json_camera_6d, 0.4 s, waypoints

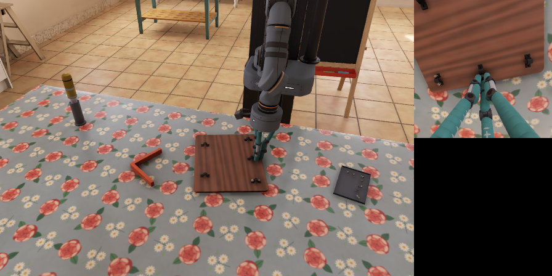R 183 64 1139, -6 80 60, -50 -54 67, 9. Base. Camera 766, -1 -80 -60
{"arm": {"position": [0.183, 0.064, 1.139], "rotation": [-0.862, 0.262, -0.435, -0.504, -0.543, 0.672], "gripper": 0.009}, "base": [0.000, 0.000, 0.000]}

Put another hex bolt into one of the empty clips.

{"arm": {"position": [0.183, 0.064, 1.139], "rotation": [-0.862, 0.262, -0.435, -0.504, -0.543, 0.672], "gripper": 0.008}, "base": [0.000, 0.000, 0.000]}
